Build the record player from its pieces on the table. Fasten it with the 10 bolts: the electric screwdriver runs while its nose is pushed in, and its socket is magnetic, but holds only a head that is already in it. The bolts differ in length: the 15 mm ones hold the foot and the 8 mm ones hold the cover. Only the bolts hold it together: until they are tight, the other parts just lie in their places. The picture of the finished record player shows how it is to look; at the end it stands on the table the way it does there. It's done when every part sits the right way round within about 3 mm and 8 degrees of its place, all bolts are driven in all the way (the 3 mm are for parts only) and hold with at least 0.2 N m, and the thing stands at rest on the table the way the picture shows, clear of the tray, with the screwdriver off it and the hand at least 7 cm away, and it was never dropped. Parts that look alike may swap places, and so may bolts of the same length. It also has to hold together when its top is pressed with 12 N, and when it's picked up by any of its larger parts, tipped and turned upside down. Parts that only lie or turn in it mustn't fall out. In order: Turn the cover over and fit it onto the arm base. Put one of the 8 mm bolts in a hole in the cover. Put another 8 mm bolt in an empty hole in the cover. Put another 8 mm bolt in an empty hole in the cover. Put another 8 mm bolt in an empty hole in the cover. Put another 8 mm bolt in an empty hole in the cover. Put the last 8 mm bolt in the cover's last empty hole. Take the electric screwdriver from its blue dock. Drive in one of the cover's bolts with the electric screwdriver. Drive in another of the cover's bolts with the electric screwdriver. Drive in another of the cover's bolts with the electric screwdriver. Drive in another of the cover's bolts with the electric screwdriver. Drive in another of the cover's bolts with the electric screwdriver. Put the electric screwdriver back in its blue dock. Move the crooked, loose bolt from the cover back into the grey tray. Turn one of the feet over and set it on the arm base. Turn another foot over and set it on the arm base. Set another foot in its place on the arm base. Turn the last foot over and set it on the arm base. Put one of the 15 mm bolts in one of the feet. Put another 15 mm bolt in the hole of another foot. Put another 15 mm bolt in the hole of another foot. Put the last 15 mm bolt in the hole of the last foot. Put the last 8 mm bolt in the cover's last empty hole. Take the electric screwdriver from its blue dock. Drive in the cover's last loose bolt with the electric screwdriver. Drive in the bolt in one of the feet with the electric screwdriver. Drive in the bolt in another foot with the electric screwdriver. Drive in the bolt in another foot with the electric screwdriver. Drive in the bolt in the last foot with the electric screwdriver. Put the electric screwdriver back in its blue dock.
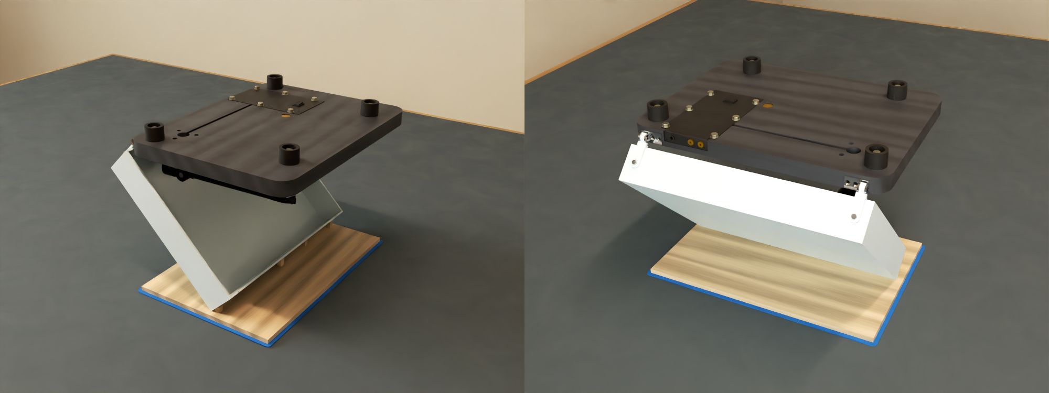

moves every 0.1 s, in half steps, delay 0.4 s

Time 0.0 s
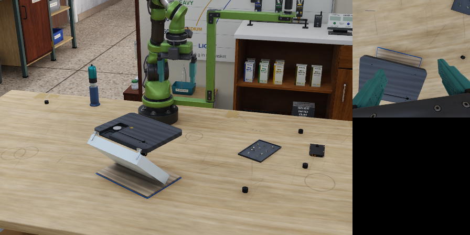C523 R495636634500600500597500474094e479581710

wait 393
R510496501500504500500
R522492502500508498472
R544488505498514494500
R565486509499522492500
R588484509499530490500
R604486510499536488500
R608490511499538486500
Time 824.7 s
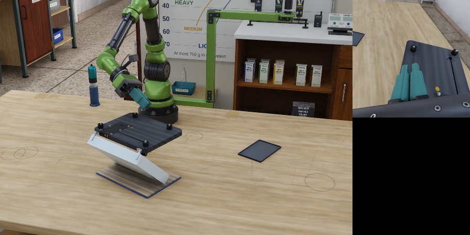C523 R468656628565550443453468418006e468581715

R470516494503506488500
R486510497
hold
hold
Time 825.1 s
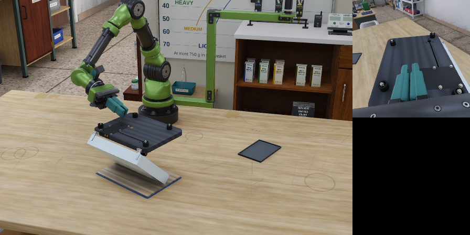C523 R450660624571535439436493423006e454588699

hold
hold
hold
hold
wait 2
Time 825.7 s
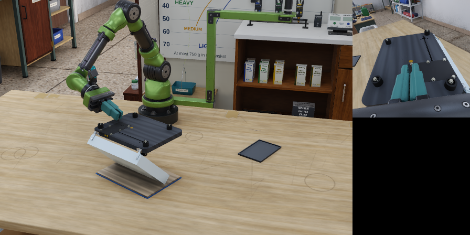C523 R447662624571533438435495424006e451590696

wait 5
R496504498
R494508496
R494510496
R496508496
R498506498
R500504500
R500504500502500500500
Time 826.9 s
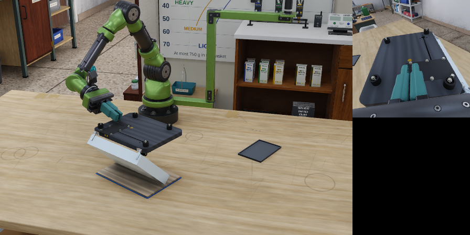C523 R447663623571533438435495424006e450591695

hold
hold
hold
R500502500
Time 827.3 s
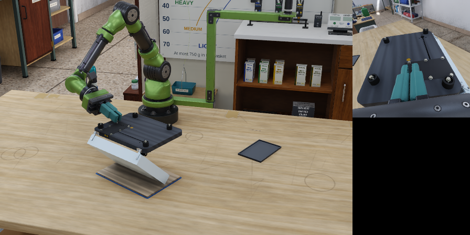C523 R446663623571533437435495424006e450591695

R500498500
R502496502
R506496504
R507502507
R504506504
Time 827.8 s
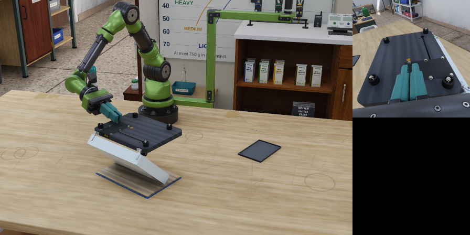C523 R446663623571533438435496424006e450592695

R502506500
R500504500
hold
hold
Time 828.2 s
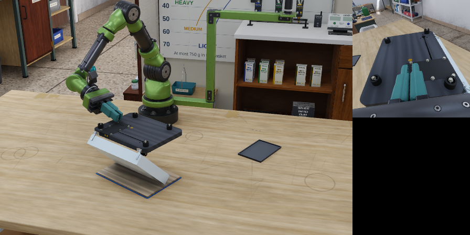C523 R447663624571534438435496424006e450591696

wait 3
R500502500
R500504500
R500506500
hold
hold
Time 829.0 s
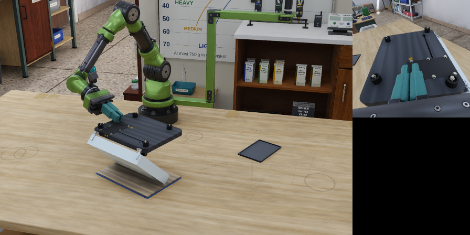C523 R447664624571534438435496424006e450591695

hold
hold
hold
R500502500500500500514
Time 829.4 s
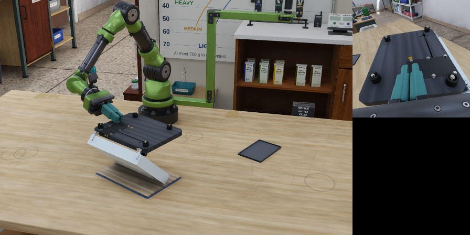C523 R447665624571533438435496424006e450591695

R500502500500500500508
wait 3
R500502498
R500500500
R498494502
R496484506
R491478507
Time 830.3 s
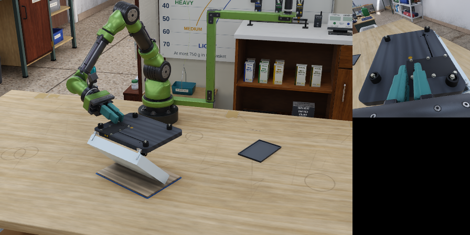C523 R447665624571533438435496424014e450591695

R491478509
R494486506
hold
hold
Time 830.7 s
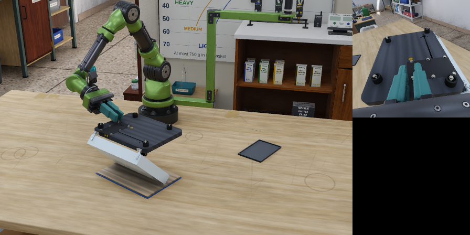C523 R447663624571533438435496424014e450591696

hold
hold
hold
hold
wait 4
